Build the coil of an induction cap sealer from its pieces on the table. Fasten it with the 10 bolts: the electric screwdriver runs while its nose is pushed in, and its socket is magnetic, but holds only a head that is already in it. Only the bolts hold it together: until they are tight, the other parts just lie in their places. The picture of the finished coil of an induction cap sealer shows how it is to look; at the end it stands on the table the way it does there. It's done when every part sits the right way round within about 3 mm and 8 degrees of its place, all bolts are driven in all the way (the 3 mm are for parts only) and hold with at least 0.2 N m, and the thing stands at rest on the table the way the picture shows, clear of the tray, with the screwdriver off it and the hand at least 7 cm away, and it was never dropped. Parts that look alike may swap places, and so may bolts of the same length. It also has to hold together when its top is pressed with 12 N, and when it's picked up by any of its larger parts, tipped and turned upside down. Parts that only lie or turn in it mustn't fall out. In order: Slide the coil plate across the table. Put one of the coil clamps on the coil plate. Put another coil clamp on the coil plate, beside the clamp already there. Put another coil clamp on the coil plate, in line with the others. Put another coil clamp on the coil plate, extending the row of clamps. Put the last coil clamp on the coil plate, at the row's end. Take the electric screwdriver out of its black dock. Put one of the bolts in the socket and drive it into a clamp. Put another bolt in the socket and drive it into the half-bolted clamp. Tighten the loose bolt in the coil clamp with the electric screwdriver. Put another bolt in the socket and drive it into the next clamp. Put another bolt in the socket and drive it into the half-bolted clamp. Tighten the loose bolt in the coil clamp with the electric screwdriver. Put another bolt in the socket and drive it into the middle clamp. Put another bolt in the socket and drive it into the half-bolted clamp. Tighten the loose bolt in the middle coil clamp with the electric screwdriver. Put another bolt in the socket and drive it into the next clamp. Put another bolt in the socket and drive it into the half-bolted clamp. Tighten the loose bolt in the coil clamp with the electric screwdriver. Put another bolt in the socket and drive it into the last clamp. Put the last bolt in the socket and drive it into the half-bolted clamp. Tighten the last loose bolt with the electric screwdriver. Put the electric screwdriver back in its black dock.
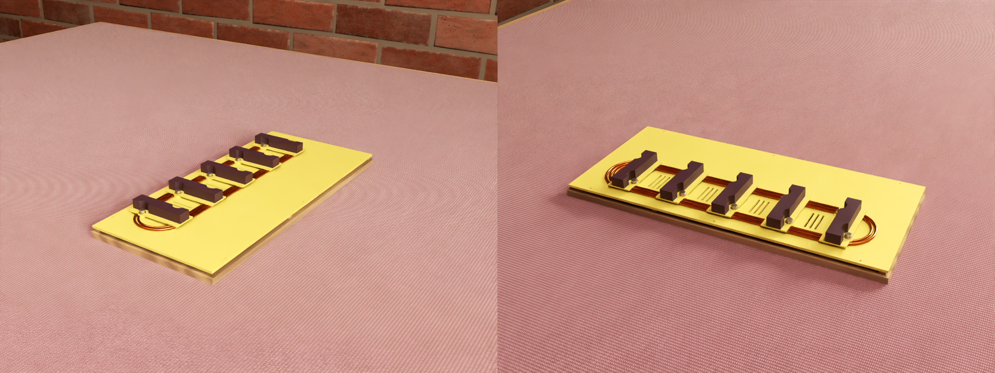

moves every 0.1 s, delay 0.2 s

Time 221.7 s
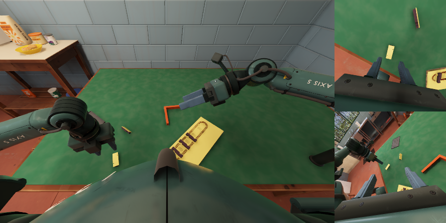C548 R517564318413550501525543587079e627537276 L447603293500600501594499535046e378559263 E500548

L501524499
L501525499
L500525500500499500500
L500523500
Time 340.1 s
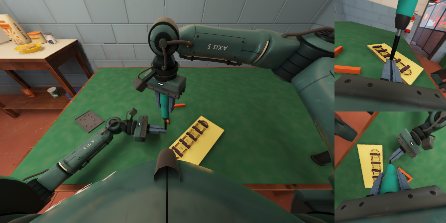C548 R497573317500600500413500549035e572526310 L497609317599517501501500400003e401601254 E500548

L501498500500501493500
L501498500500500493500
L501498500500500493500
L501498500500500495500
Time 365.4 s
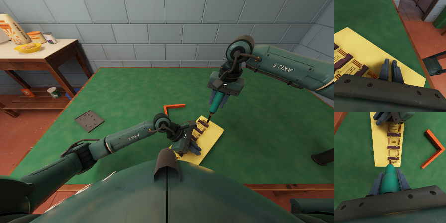C548 R551585336500600500413500550035e610540291 L534621297573564475467500406009e426597282 E500548

R501505501
R501505501 L500501500
R500504500 L500501500
R500503500
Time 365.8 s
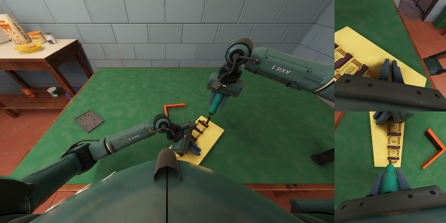C548 R551587336500600500413500550035e611540291 L534622297573564475467500406009e426597281 E500548

R500503500 L500501500
R500503500 L500502500
R500502500
R500502500
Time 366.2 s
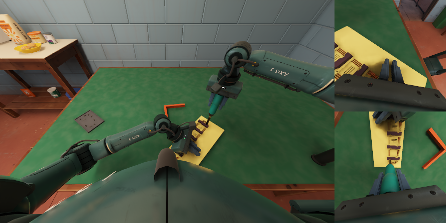C548 R551589336500600500413500550035e611541291 L534622297573564475467500406009e426597281 E500548

R500502500
L500501500
L500502500
hold
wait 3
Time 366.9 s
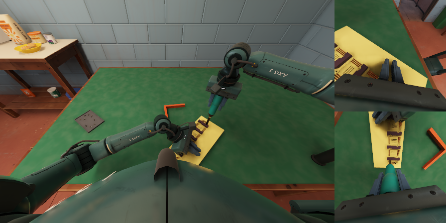C548 R551590336500600500413500550035e611542291 L534622297573564475467500406009e426597281 E500548

hold
hold
Re499515499 Le495490509
hold
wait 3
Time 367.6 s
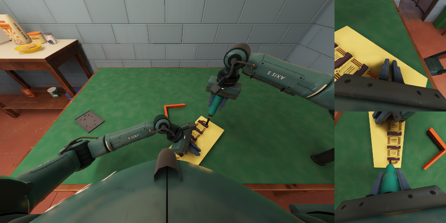C548 R551590336500600500413500550035e610546291 L534623297573564475467500406009e424595283 E500548

R500502500
hold
hold
hold
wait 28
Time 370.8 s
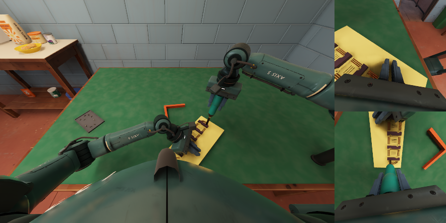C548 R551590336500600500413500550035e610546291 L534623297573564475467500406009e425595284 E500548

hold
R500503500
R500505500
R500506500
R500506500
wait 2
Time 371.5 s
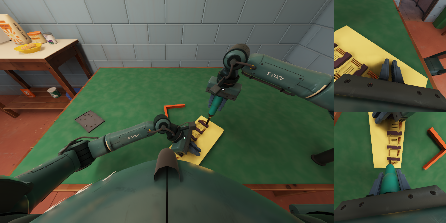C548 R551591336500600500413500550035e610546291 L534623297573564475467500406009e425595284 E500548

hold
hold
hold
hold
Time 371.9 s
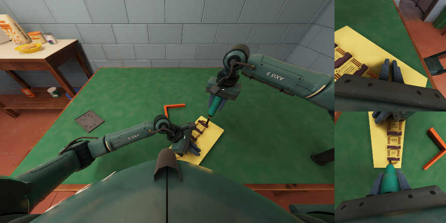C548 R551591336500600500413500550035e610546291 L534623297573564475467500406009e425595284 E500548

hold
hold
R500502500
R500500500
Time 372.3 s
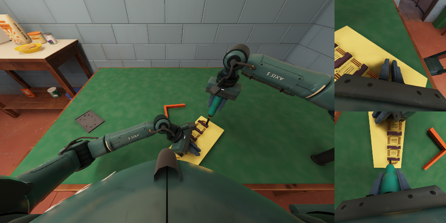C548 R551591336500600500413500550035e610546291 L534623297573564475467500406009e425595284 E500548

hold
R500501500
hold
hold
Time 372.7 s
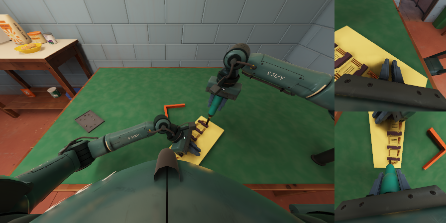C548 R551590336500600500413500550035e610546291 L534623297573564475467500406009e425595284 E500548

Re499511499
hold
hold
hold
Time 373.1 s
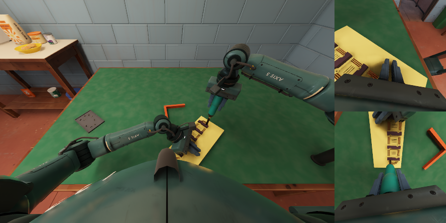C548 R551591336500600500413500550035e610548291 L534623297573564475467500406009e425595283 E500548

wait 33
R500499500
R500491500
R500480500
R500472500
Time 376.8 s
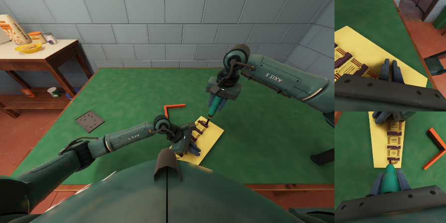C548 R551591336500600500413500550035e610549291 L534623297573564475467500406009e425595283 E500548

R500472500e500483502
R499479500
R500486500e501487500 L498500500
R500493500 L494493501e495500503
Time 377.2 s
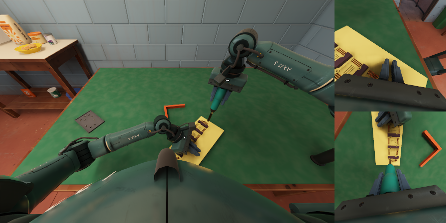C548 R551580336500600500413500550035e609544292 L534623297573564475467500406009e424595283 E500548

Re501497499 L489485503499500500503
L483478507499499501503e486493506
Re501498499 L476477510498497503497
L465488512494494507500e476491504
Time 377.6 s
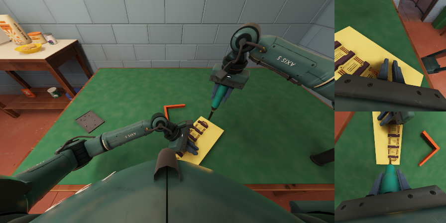C548 R551578336500600500413500550035e609542292 L530619298573564474467499406012e422594283 E500548

Re502496499 L458494516493491510500
L453502515491488512500
L452500517491487512500
L452503517491487513500
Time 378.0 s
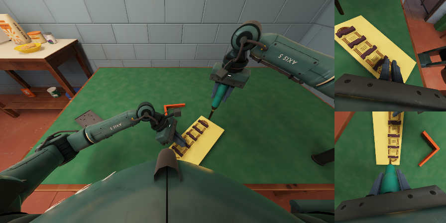C548 R551577336500600500413500550035e609541292 L515613304568570476478488403007e412588285 E500548

L451504518491486513500
L451504518492486512500
L451504517493486512500
L451503517493485512500
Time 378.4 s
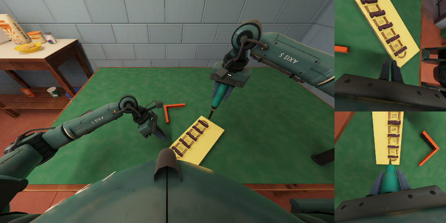C548 R551577336500600500413500550035e609540292 L493614311558578480502473404007e400581282 E500548

L452503517493485512500
L452502518494485512500
L451502518495484512500
L452502517495484512500
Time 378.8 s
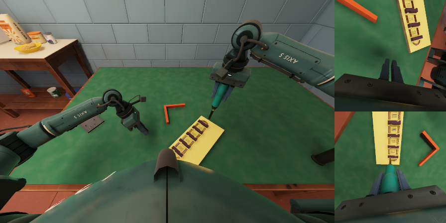C548 R551577336500600500413500550035e609540292 L472615319548586483529466411007e391575278 E500548

L452502517496484511500
L451502518496483511500
L451502518497483511500
L450502519497483511500
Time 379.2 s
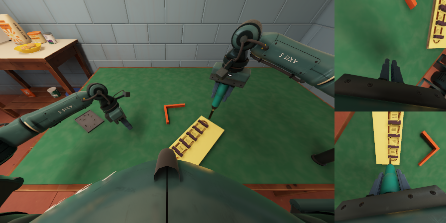C548 R551577336500600500413500550035e609540292 L451616326537592487555467423007e384569275 E500548

L449502519498483511500
L451502518499483510500
L451502518499482510500
L452501518499482510500
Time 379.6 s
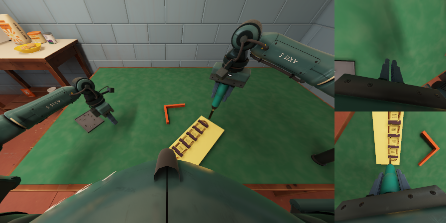C548 R551577336500600500413500550035e609540292 L429617334525596491578475442007e381564273 E500548

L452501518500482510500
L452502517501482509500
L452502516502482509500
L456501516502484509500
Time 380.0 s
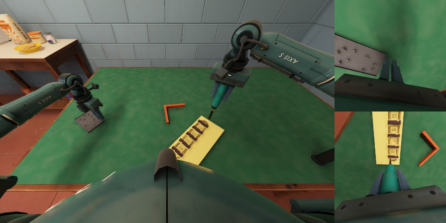C548 R551577336500600500413500550035e609540292 L408618342513599495593486466007e379561272 E500548

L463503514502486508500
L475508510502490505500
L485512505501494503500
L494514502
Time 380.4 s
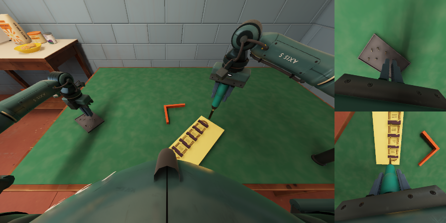C548 R551577336500600500413500550035e609540292 L390619348502600499599498488007e380560274 E500548

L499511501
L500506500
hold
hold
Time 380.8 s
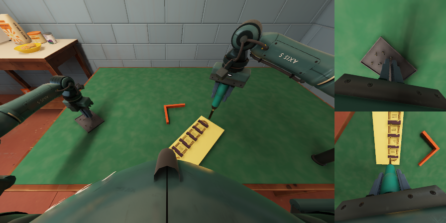C548 R551577336500600500413500550035e609540292 L388624349500600499600499492007e381561274 E500548

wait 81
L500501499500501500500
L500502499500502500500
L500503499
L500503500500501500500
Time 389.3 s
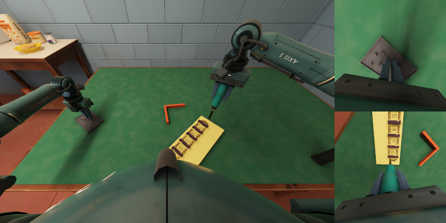C548 R551577336500600500413500550035e609540292 L388624348500600499600500490007e381562274 E500548

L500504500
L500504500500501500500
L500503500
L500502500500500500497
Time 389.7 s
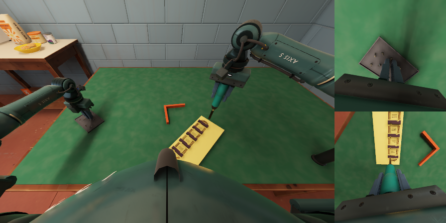C548 R551577336500600500413500550035e609540292 L388626348500600499599500489007e381562274 E500548

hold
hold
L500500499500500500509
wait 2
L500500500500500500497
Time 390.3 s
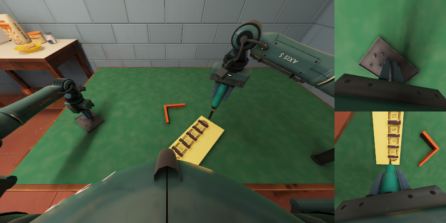C548 R551577336500600500413500550035e609540292 L388626348500600500599500489007e381562274 E500548

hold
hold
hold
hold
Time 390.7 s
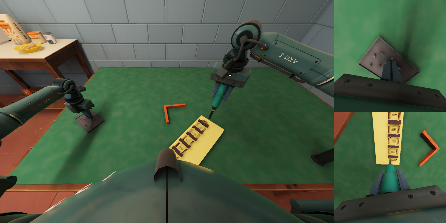C548 R551577336500600500413500550035e609540292 L388626348500600500599500489002e381562274 E500548

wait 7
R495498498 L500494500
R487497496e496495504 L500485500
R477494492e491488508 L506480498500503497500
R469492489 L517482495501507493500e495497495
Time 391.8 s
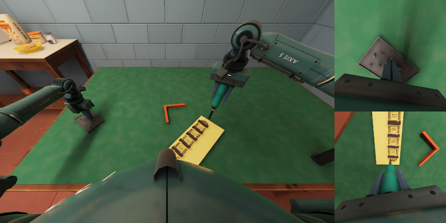C548 R550577336500600500413500550035e609540292 L388626348500600499599500488002e381562274 E500548

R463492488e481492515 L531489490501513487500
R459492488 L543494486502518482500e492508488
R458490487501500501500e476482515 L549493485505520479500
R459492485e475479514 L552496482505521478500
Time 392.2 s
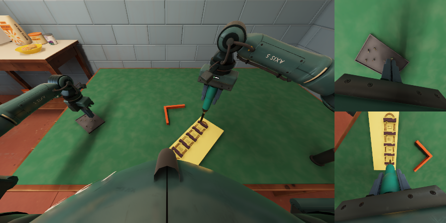C548 R537576331500600500413500550035e603538298 L396620346511599500597490478002e379561272 E500548

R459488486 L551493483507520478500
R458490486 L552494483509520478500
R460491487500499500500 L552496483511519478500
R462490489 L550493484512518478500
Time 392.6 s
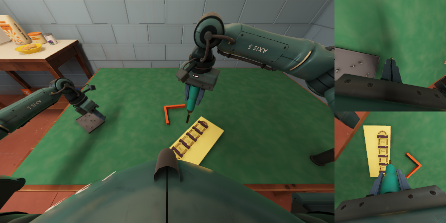C548 R520572325499600501413499550035e591531304 L417617339540591500579465449002e377563266 E500548

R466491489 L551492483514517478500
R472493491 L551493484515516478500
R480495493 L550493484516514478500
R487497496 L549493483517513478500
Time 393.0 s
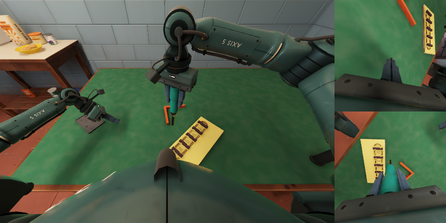C548 R503569320500600501413499549035e577528309 L439615332567574501548457423002e377569261 E500548

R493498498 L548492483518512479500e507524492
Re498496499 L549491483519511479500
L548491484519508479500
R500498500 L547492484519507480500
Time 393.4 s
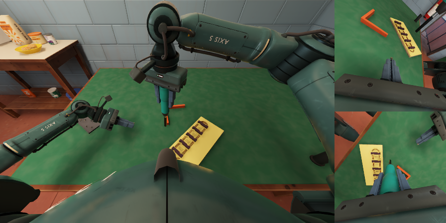C548 R497567318499600501413499549035e571528310 L461612325587549501518469407002e380578258 E500548

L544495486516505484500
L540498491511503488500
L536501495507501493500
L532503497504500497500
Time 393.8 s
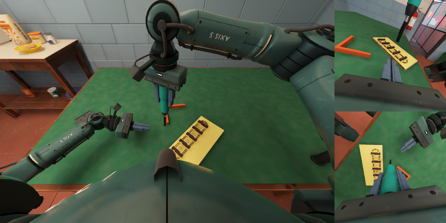C548 R497566318499600501413499549035e571525310 L481608319597522501502493400002e388590255 E500548

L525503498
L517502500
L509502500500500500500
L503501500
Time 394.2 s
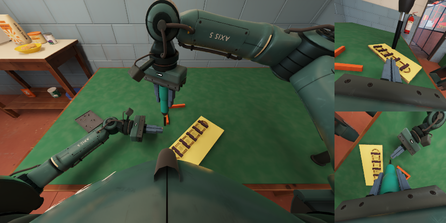C548 R497566318499600501413499549035e571525310 L495608317599515501501500400002e396596256 E500548

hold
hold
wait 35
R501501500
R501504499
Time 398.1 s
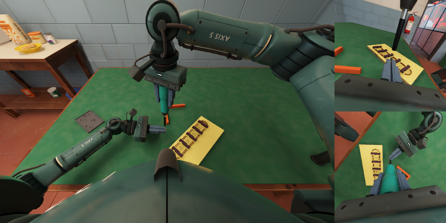C548 R497566318499600501413499549035e571525310 L497609317599515501501500400002e397597257 E500548

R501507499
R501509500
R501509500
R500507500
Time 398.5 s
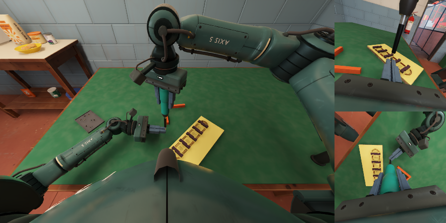C548 R497569317499600500413499549035e571526310 L497609317599515501501500400002e397597257 E500548

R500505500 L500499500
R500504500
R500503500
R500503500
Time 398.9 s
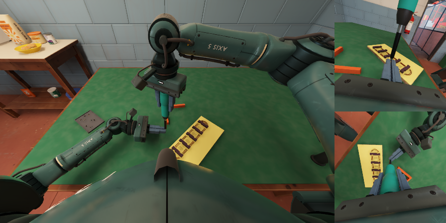C548 R497572318499600501413499549035e571528310 L497609317599516501501500400002e397597257 E500548

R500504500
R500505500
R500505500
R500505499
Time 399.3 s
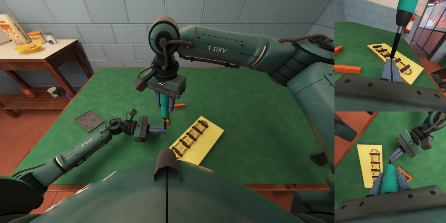C548 R497573318499600501413499549035e572529310 L497609317599516501501500400002e397597257 E500548

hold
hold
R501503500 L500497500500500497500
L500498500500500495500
